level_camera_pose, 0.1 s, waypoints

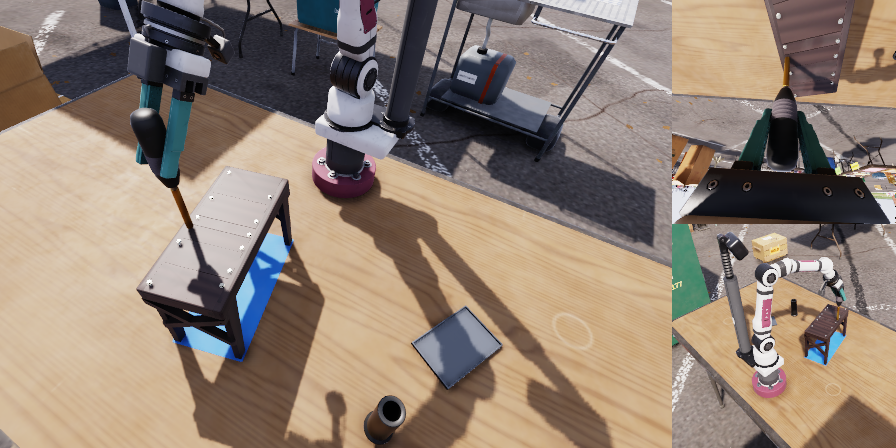R -210 290 342, -27 86 -43, 85 0 -52, 34. Camera 619, 5 76 65, 100 -7 0
R447573336473586457585500448034

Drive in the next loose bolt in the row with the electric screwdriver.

R447574335474586457585500447000
